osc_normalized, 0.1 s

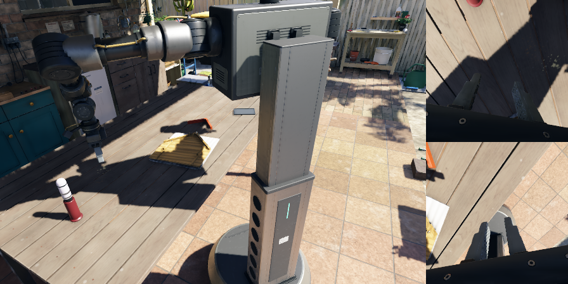R 451 -171 237, 0 0 -100, 0 -100 0, 25. L 244 635 194, 0 -1 -100, 100 5 0, 52. Base. Camera -753 518 767, 80 -30 -51, -38 -93 -4

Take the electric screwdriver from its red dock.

[0.000, 0.000, 0.000, 0.000, 0.000, 0.000, 0.54, -0.081, 0.101, 0.035, 0.000, 0.000, 0.000, 0.05, 0.000, 0.000, 0.000]
